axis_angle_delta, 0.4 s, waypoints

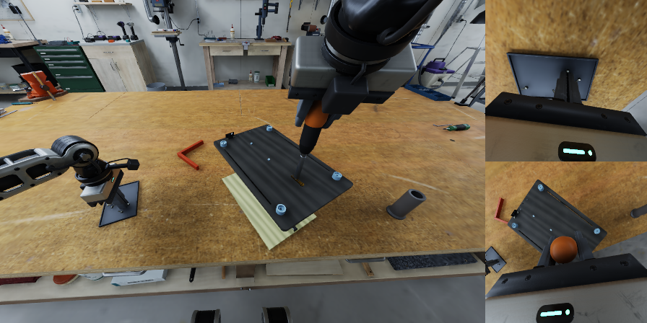R 372 -132 318, 49 -10 -87, -19 -98 0, 34. L 421 360 15, 0 0 -100, -98 -20 0, 2. Base. Head -2 42. Camera 123 -3 449, 74 -3 -67, -3 -100 0

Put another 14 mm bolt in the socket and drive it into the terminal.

right position: 0.0 0.0 -0.4; rotation: 0.64 0.76 -0.06 0.1; gripper: 2.5
left position: 0.0 -0.1 1.6; rotation: -0.98 -0.21 -0.02 0.5; gripper: 0.0
head: -0.1 0.0
